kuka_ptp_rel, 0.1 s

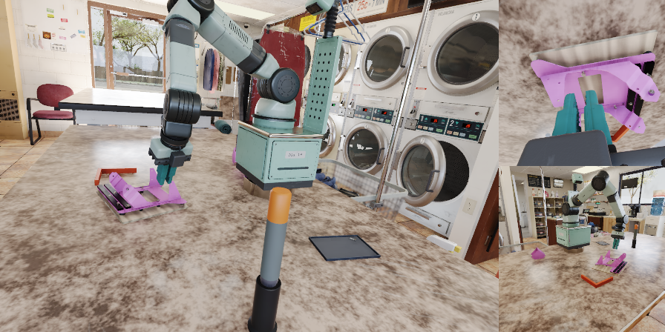R joints -1 56 39 114 -74 59 -17, 397 107 105, 11 -40 -91, 95 30 -2, 11. Camera 500 835 371, -42 -86 -28, -91 41 10

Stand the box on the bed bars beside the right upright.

PTP_REL {A1 3.23, A2 -0.42, A3 0.33, A4 -0.35, A5 2.42, A6 0.00, A7 -4.31}
GRIP(19.8)
